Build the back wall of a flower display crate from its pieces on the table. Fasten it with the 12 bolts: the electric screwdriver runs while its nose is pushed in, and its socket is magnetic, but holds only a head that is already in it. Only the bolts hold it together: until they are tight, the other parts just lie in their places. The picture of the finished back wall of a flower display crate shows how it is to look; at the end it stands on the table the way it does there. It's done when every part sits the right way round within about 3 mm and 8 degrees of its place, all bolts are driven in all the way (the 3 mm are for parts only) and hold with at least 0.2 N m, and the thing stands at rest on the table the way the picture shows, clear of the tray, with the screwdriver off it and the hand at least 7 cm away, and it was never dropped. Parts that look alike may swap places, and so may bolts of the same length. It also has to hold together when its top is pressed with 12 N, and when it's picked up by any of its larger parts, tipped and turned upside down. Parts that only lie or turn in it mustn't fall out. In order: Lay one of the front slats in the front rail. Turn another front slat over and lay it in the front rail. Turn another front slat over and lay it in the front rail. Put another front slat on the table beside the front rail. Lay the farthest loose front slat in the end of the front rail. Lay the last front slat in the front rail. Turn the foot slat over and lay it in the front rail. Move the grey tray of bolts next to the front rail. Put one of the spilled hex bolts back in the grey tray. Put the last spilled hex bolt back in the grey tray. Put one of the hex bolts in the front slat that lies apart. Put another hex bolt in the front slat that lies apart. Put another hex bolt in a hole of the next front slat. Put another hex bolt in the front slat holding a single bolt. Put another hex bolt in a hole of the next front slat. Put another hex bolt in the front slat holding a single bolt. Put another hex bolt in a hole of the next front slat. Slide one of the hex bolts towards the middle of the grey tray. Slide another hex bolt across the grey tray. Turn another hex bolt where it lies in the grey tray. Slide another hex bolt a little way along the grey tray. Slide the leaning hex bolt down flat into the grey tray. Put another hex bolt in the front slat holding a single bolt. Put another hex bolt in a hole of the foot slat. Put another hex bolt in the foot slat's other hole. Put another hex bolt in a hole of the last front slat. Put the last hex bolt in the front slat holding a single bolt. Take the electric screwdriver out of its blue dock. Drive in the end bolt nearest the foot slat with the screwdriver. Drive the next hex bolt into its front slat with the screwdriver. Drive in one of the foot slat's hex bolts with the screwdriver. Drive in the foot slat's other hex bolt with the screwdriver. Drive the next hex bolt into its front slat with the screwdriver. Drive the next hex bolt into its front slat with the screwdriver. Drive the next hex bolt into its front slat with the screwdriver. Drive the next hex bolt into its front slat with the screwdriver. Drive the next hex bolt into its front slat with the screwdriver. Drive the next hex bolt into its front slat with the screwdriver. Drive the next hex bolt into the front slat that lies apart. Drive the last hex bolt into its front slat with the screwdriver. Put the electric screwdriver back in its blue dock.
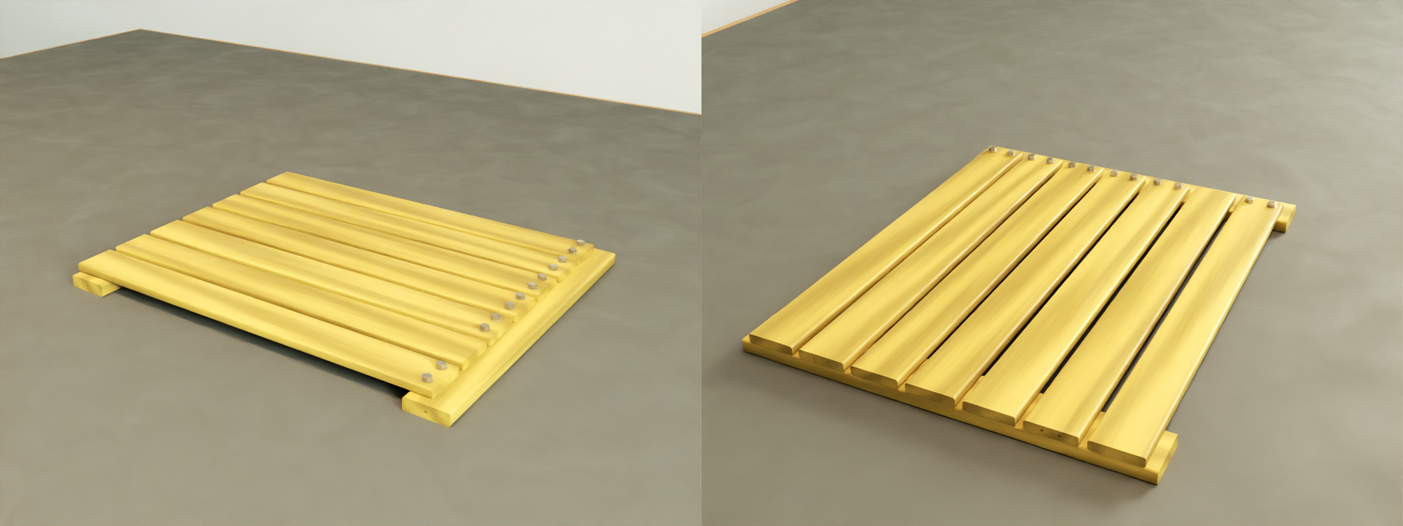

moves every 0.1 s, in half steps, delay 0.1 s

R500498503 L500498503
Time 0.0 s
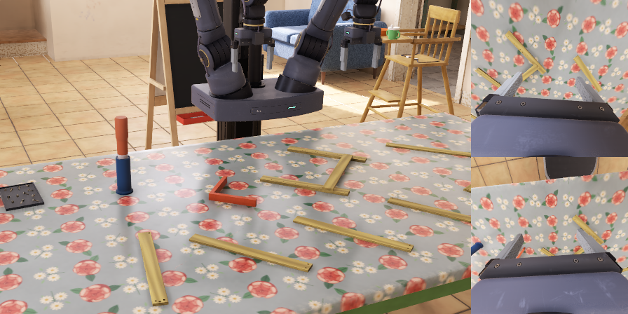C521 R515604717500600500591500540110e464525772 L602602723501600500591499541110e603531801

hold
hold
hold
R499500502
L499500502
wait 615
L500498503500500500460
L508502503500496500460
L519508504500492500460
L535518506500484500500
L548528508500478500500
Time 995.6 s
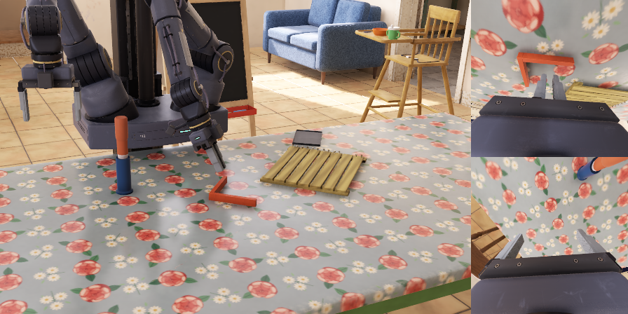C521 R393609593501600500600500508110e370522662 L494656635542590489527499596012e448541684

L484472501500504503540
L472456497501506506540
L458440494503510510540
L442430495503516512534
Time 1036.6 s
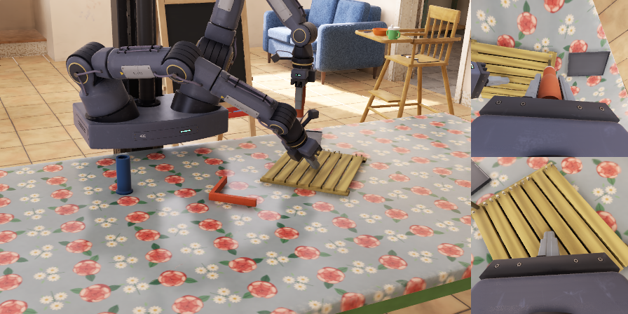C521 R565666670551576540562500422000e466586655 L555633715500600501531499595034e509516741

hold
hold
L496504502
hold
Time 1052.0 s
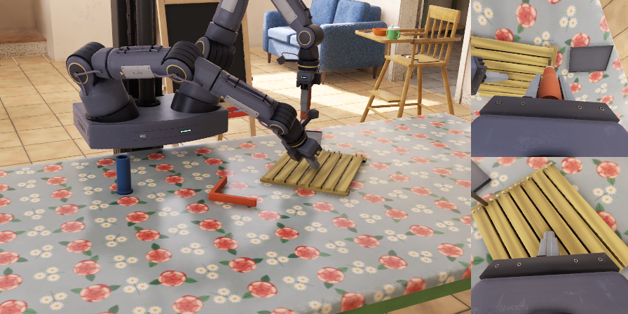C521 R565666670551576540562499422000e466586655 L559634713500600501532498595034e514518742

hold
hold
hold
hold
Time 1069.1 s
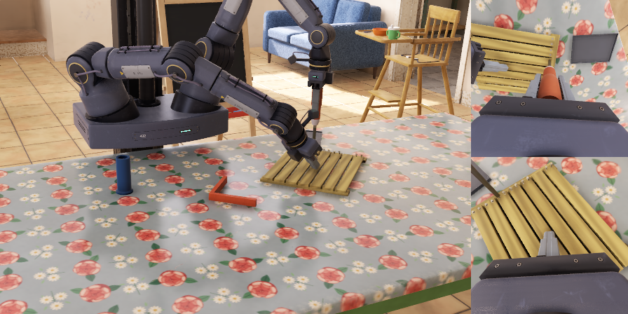C521 R565666670551576540562499422000e466585655 L568633710500600501532499595034e518520738

hold
hold
hold
hold
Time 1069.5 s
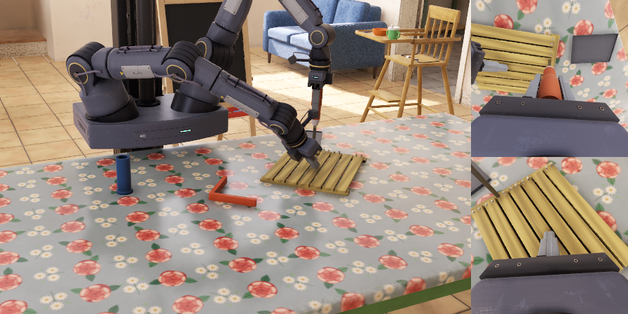C521 R565666670551576540562499422000e466586655 L568633710500600502532498595034e519520737

hold
hold
hold
L496506502
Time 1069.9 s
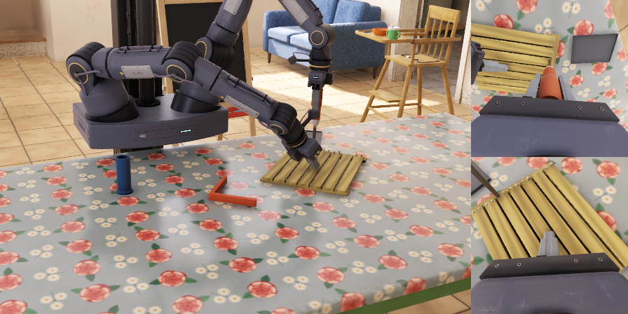C521 R565666670551576540562500422000e466586655 L568633710500600502531498595034e519520737

hold
hold
L497508500
hold
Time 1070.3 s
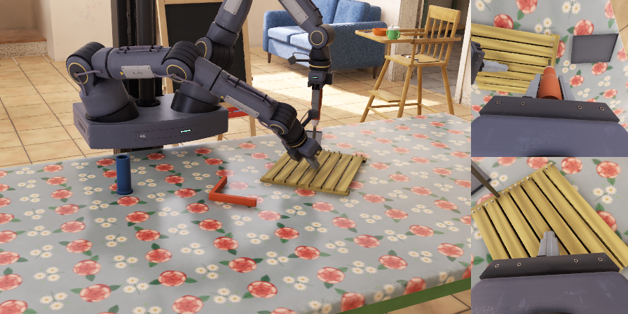C521 R565666670551576540562500422000e466586655 L568633710500600501531499595034e519520738

hold
hold
hold
hold
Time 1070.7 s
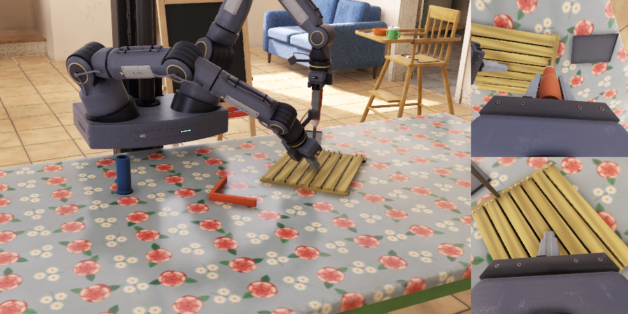C521 R565666670551576540562500422000e466586655 L568633710500600501531499595034e519520737

L496508502
hold
hold
L497508500
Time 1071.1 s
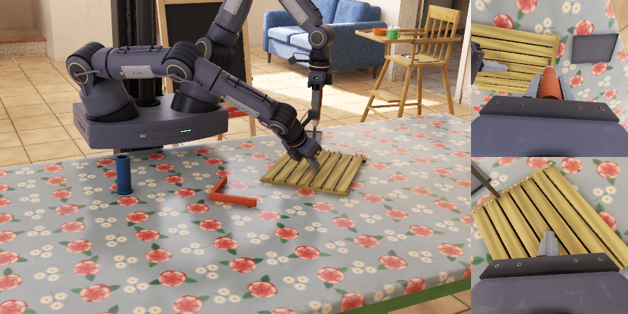C521 R565666670551576540562500422000e466586655 L568634710500600501531499595034e519520737

hold
hold
hold
hold
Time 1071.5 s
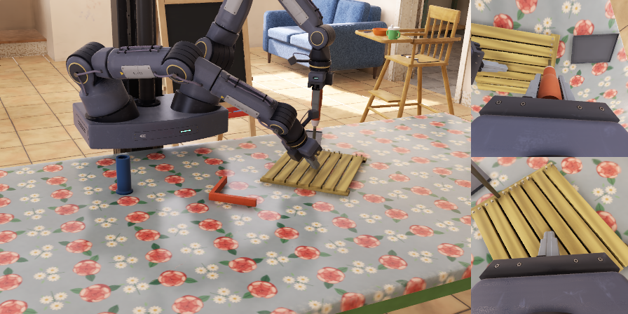C521 R565666670551576540562500422000e466586655 L568634710500600501531499595034e519520737

hold
L496508502
hold
hold
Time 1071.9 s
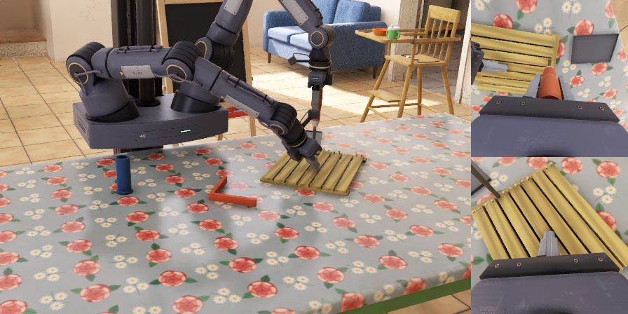C521 R565666670551576540562500422000e466586655 L568634710500600501531499595034e519520737

L497508500
hold
hold
hold
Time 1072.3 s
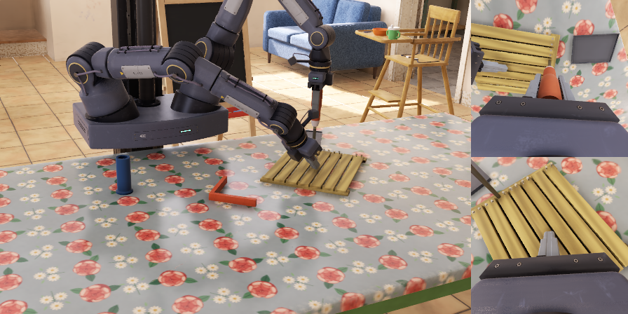C521 R565666670551576540562500422000e466586655 L568634710500600501531499595034e519520737

hold
hold
L496508502
hold
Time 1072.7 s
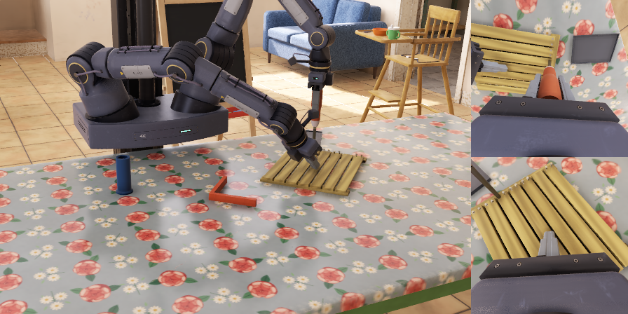C521 R565666670551576540562500422000e466586655 L568634710500600501531499595034e519520737

hold
L497508500
hold
L497508500500502500500
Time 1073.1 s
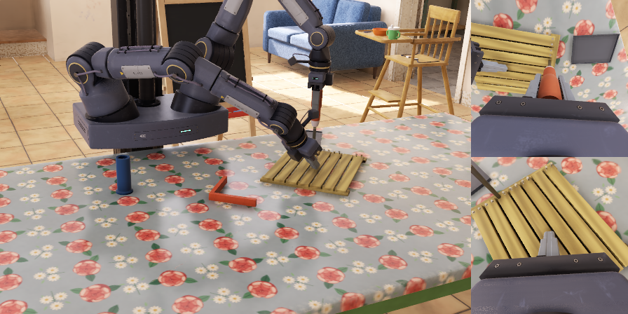C521 R565666670551576540562499422000e466586655 L568634710500600501530499595034e519520737

hold
hold
hold
hold
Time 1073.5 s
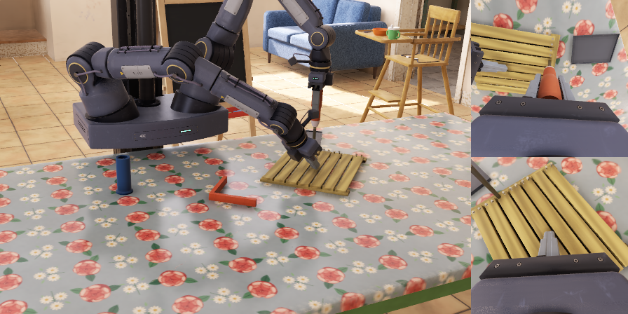C521 R565666670551576540562499422000e466586655 L568634710500600501531499595034e519520737

hold
hold
hold
hold
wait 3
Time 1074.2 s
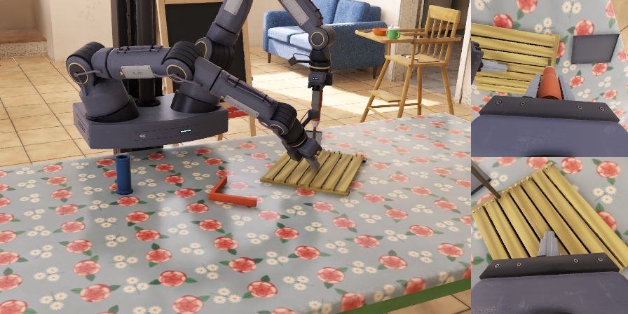C521 R565666670551576540562499422000e466586655 L568634710500600501531499595034e519520737

hold
hold
hold
hold
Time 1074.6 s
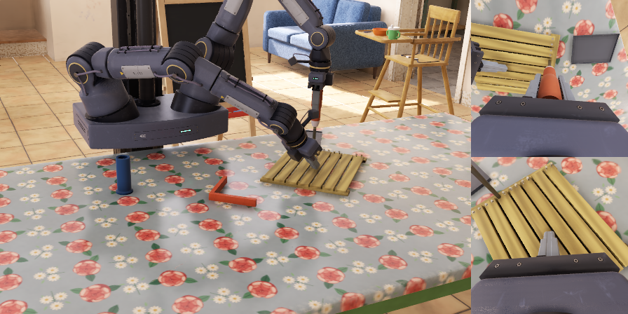C521 R565666670551576540562499422000e466586655 L568634710500600501531499595034e519520737

hold
hold
hold
hold
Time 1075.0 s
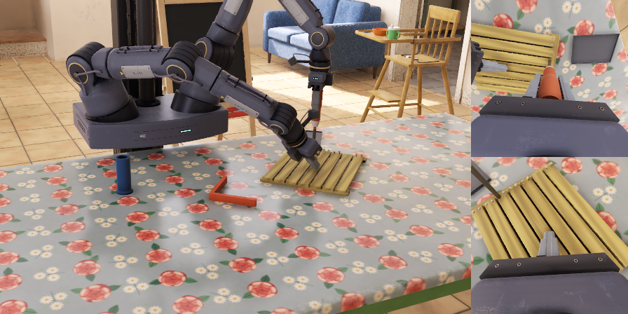C521 R565666670551576540562499422000e466586655 L568634710500600501531499595034e519520737

hold
hold
hold
hold
hold
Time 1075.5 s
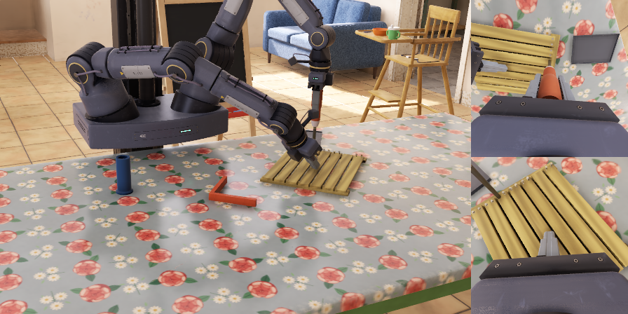C521 R565666670551576540562499422000e466586655 L568634710500600501531499595034e519520737

hold
hold
hold
hold
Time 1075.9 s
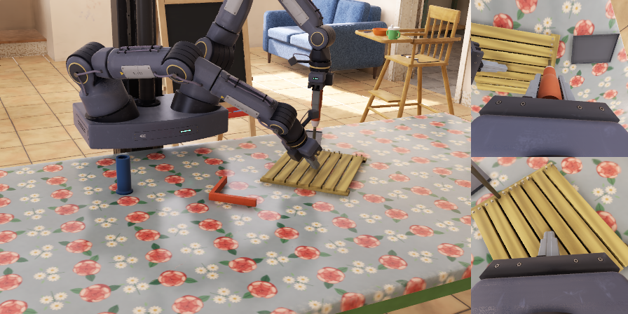C521 R565666670551576540562499422000e466586655 L568634710500600501531499595034e519520737

hold
hold
hold
hold
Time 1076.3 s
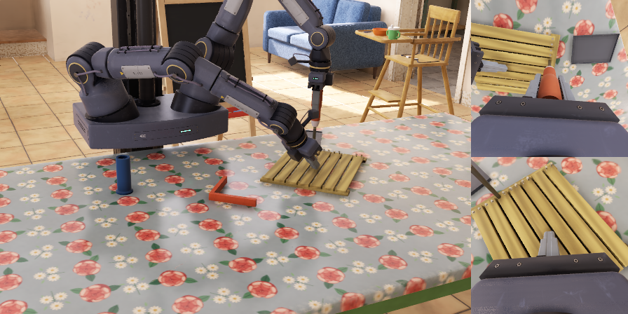C521 R565666670551576540562499422000e466586655 L568634710500600501531499595034e519520737

hold
hold
hold
hold
hold
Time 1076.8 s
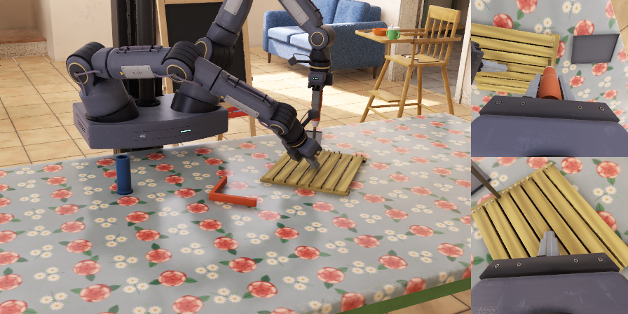C521 R565666670551576540562499422000e466586655 L568634710500600501531499595034e519520737

hold
hold
hold
hold
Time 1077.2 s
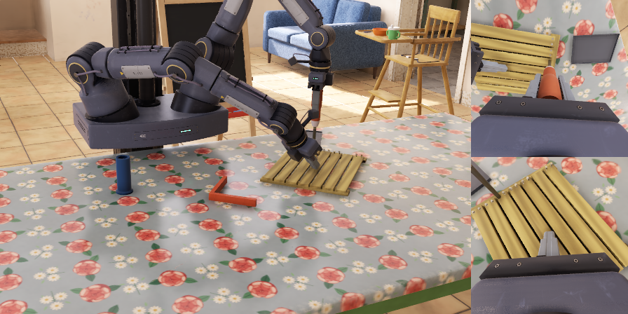C521 R565666670551576540562499422000e466586655 L568634710500600501531499595034e519520737

hold
hold
hold
hold
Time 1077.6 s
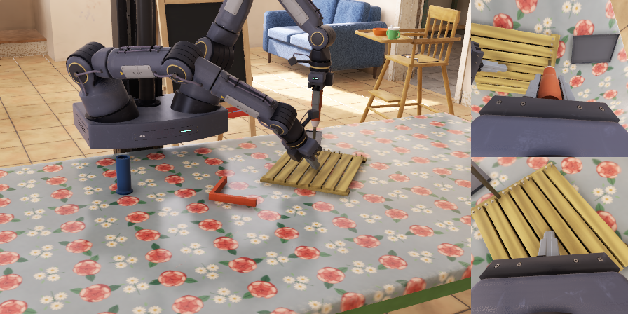C521 R565666670551576540562499422000e466586655 L568634710500600501531499595034e519520737

hold
hold
hold
hold
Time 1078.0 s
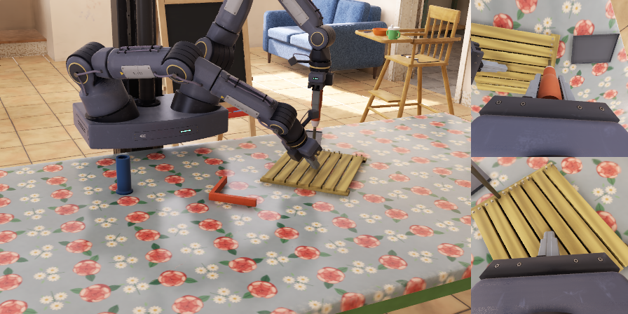C521 R565666670551576540562499422000e466586655 L568634710500600501531499595034e519520737

hold
hold
hold
hold
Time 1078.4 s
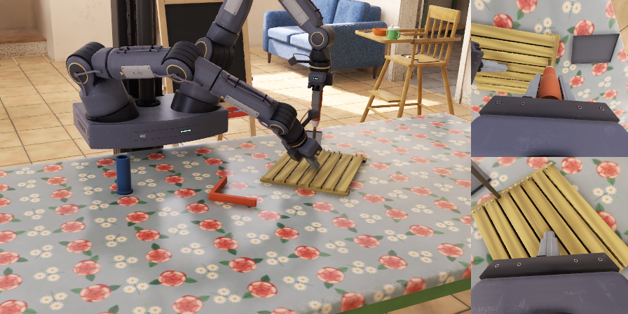C521 R565666670551576540562499422000e466586655 L568634710500600501531499595034e519520737

hold
hold
hold
hold
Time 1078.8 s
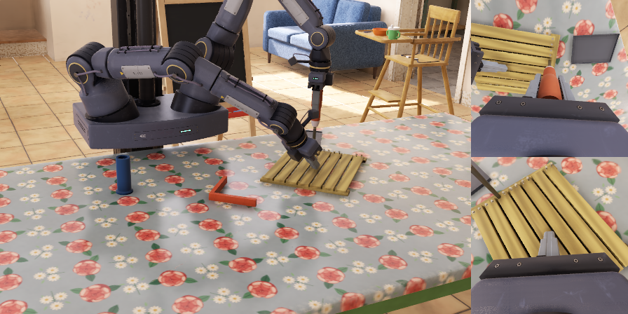C521 R565666670551576540562499422000e466586655 L568634710500600501531499595034e519520737

hold
hold
hold
hold
hold
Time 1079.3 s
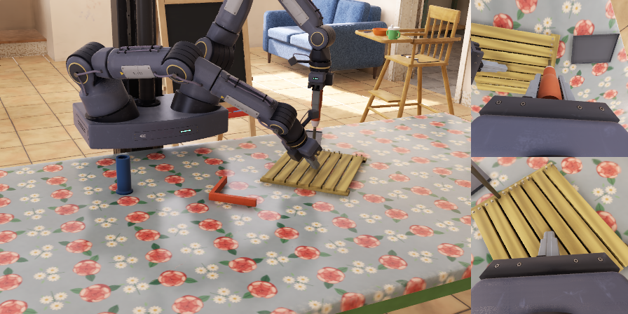C521 R565666670551576540562499422000e466586655 L568634710500600501531499595034e519520737

hold
hold
hold
hold
L496506502
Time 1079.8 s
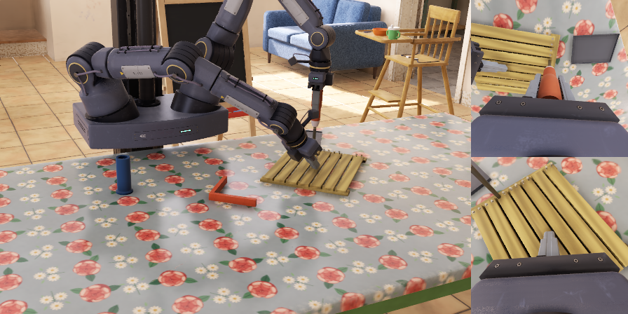C521 R565666670551576540562499422000e466586655 L568634710500600501531499595034e519520737

L494500501
L496492502
L496482502
L500476500
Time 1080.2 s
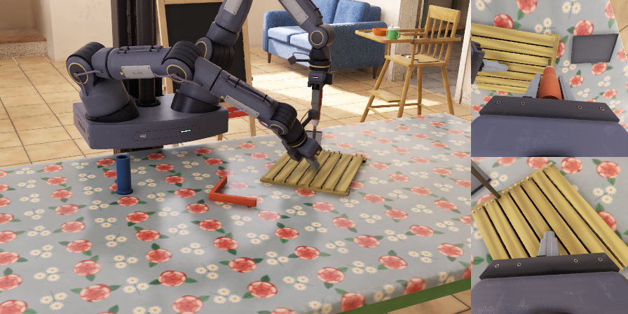C521 R565666670551576540562500422000e466586655 L568633710500600501531499595034e519520738

L508476496
R494506501 L517486490
L516496492
R496508502 L510500497
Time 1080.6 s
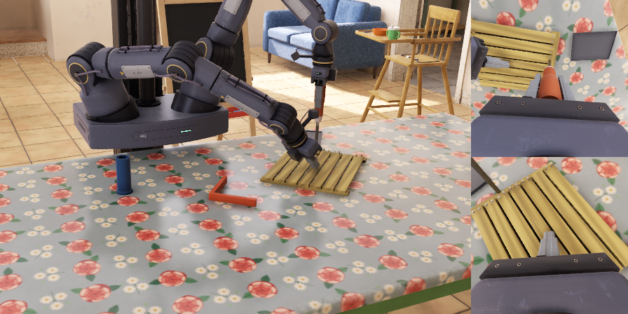C521 R565666670551576540562500422000e466585655 L570630709500600501531499595034e518520738

hold
hold
L497498500
hold
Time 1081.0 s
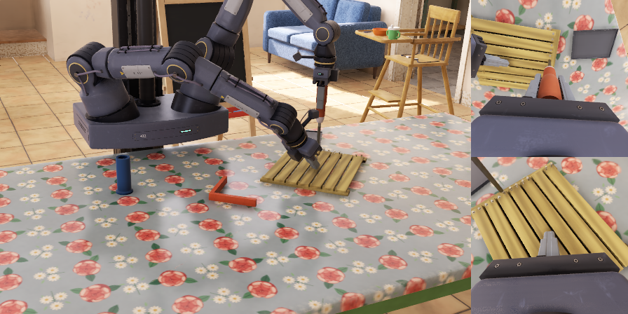C521 R565666670551576540562500422000e466585655 L571630708500600501531499595034e519520737

hold
hold
hold
L500502500
